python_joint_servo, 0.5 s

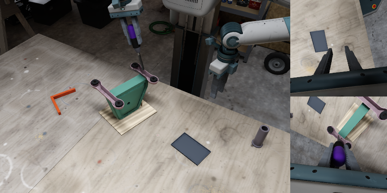R joints 99 36 -91 126 -80 74 -103, 458 -59 361, -3 26 -97, 22 -94 -26, 33. L joints 102 64 -114 131 -95 77 -36, 449 324 249, -1 0 -100, -98 22 1, 40. Torso joints 804. Base. Camera 1258 484 976, -61 -37 -70, -53 85 0
right.servo_j([1.721, 0.625, -1.588, 2.206, -1.400, 1.293, -1.797])
right.gripper.move(0.033)
left.servo_j([1.776, 1.112, -1.985, 2.279, -1.655, 1.338, -0.636])
left.gripper.move(0.040)
torso.move(0.804)
base.move(0.000, 0.000, 0.000)

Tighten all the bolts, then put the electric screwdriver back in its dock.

right.servo_j([1.825, 0.388, -1.639, 2.115, -1.360, 1.462, -1.662])
right.gripper.move(0.023)
left.servo_j([1.775, 1.111, -1.985, 2.281, -1.656, 1.338, -0.633])
